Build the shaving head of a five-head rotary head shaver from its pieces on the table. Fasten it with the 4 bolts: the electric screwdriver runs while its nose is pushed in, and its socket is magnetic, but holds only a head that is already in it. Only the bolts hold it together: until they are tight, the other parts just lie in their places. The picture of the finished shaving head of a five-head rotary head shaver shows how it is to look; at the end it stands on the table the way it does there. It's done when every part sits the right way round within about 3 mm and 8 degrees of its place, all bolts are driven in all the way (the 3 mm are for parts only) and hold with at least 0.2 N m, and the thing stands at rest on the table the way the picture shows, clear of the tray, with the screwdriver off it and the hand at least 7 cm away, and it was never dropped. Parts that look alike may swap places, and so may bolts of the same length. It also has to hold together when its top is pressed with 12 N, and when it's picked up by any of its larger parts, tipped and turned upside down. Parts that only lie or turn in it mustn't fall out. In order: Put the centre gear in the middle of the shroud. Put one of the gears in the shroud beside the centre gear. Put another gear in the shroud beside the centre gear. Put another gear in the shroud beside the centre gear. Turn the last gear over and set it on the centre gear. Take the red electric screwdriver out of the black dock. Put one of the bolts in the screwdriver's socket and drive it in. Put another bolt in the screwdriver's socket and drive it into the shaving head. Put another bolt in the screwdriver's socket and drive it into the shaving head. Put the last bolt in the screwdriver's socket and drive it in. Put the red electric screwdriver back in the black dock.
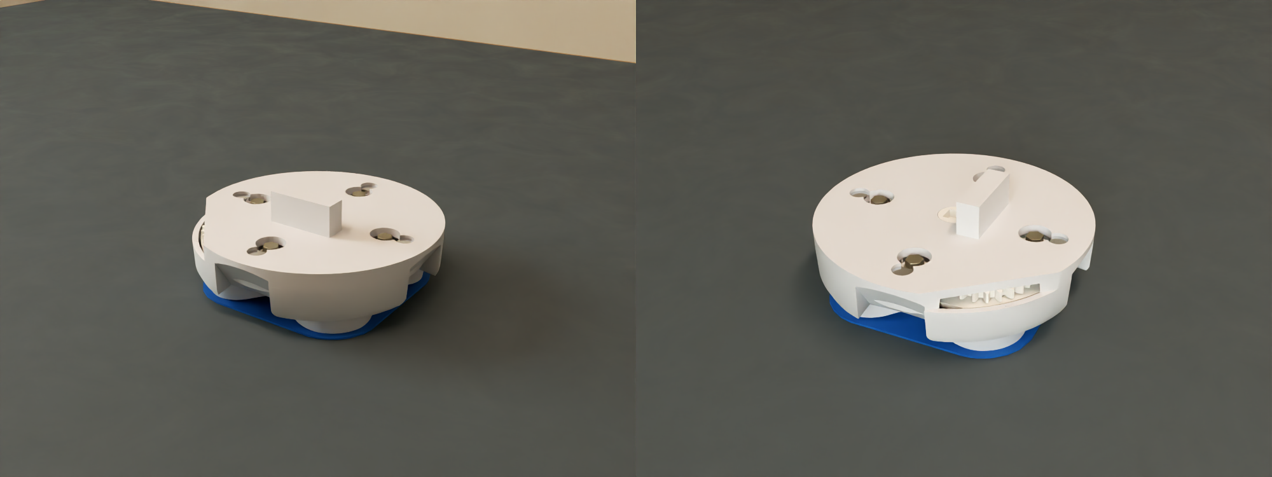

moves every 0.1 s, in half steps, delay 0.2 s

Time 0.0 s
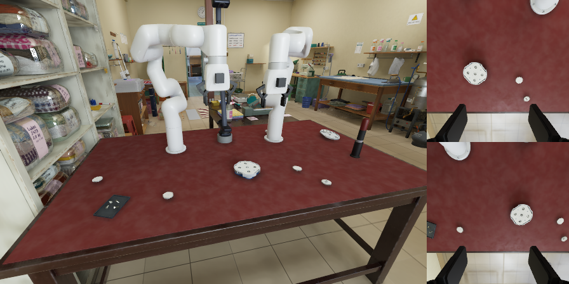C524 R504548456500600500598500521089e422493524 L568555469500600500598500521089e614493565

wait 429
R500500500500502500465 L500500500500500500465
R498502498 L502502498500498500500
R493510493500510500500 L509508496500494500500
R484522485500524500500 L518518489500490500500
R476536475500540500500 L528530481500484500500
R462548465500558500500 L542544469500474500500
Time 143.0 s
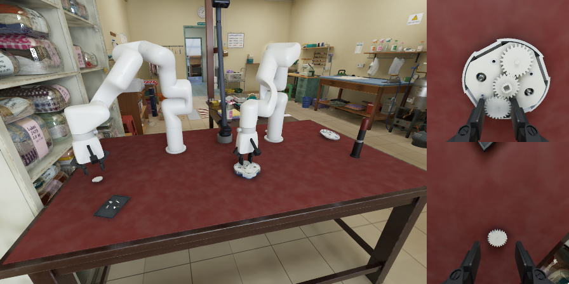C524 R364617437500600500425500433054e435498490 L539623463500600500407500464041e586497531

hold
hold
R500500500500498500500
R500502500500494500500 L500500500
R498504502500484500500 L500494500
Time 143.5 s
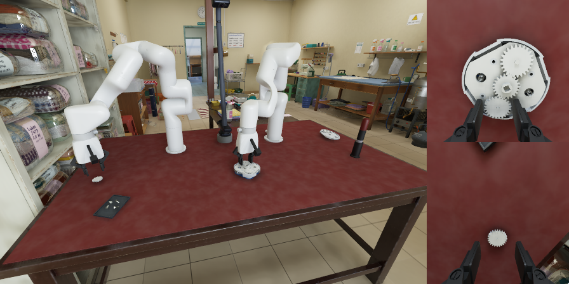C524 R364617437500600500426500433054e435498490 L539623463499600500407499464048e586497531

R493510507498468500500 L500486500
R488516508498452500500 L504476501
R486522512498438500500e488508488 L511470504500502500500
R488524510498440500500 L527470507500504500500
R488524510498454500500 L545472510502508500500
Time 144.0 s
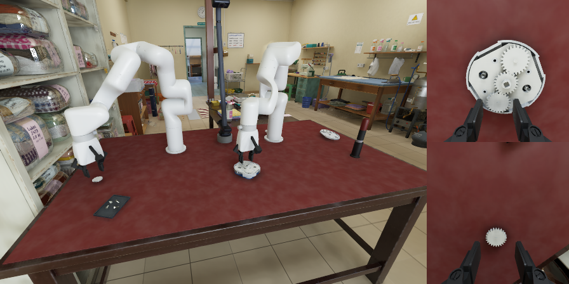C524 R362620439501600499455500411054e432499489 L540618464499600500407499464047e589496534

R495524505498470500500 L567476512502510502478
R498520502500486500500 L583482513502512502500
R500520500500494500500 L594488517502514502500
R500516498 L598488522504516503500
R500510500 L595488523504516503500
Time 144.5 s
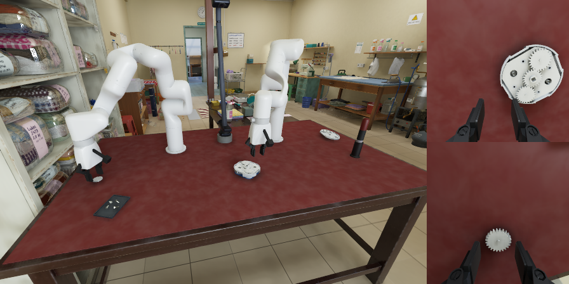C524 R361627440502600499480499402054e429501485 L562612468497600501403497476029e597492546

L593488525502514502500
L593488527502514502500
L594486529502514500500
R500500500500500500460 L592488533502514500500
R500500500500500500460 L591492537502514502500
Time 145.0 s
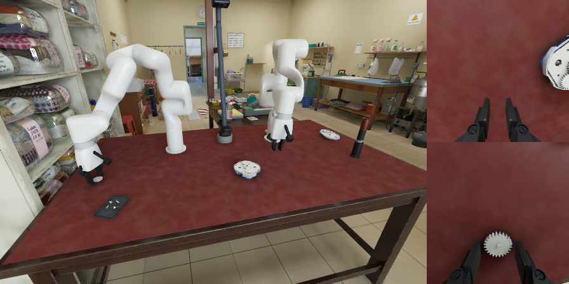C524 R361628440502600499479499402054e429502485 L587608476495600503401495490025e605491561

R500500500500500500460 L593492537502514502500
R500500500500500500460 L589494536504516503500
R500500500500500500460 L595492537502516502500e513512543
R500500498500500500490 L588492540502514500500
R500500498500500500490 L592490543502514500500
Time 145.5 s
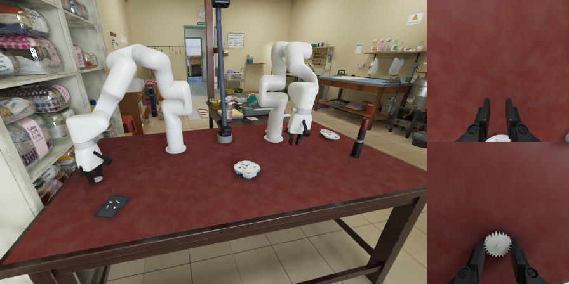C524 R361628440502600499479499402042e429502484 L610607486492600505400492503025e609494576

R500500500500500500490 L585492548502514502500
L583494549502514502500
L584498552502514500500
L580498553502516500500
L579498555502516502500
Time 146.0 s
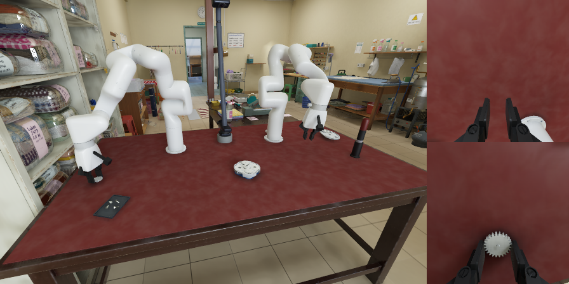C524 R361628440502600499479499402041e429502484 L634605499490599506402489517025e607498586

L579498559502514502500
L578498561502514502500e496506511
L578498565502514502500
L575496566502514502500
L574496564502514502500
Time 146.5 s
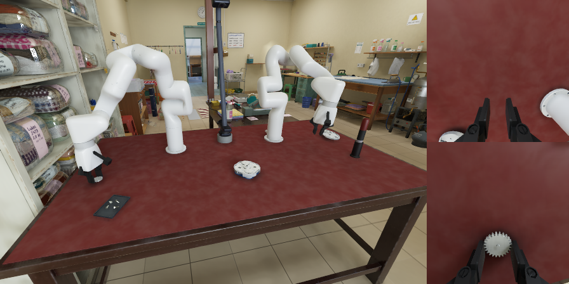C524 R361628440502600499479499402041e429502484 L657604518487599508406486532025e605500590

L571500566502514502500
L569502567502516502500
L569500565502514502500
L572500572502514502500e517496487
L568500573502516502500
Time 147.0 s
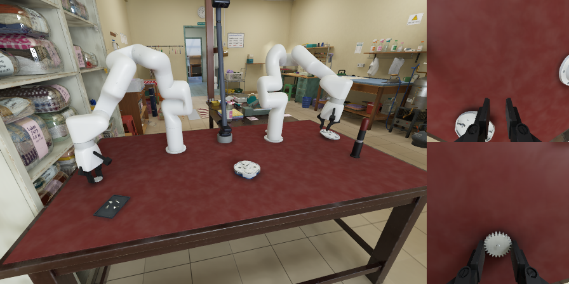C524 R361628440502600499479499402041e429502484 L674604535486598510411483543025e606499588

L564502575502514502500
L562504574500514502500
L561506578500514502500
L556508575502514502500e532502494
L547508563502512502500
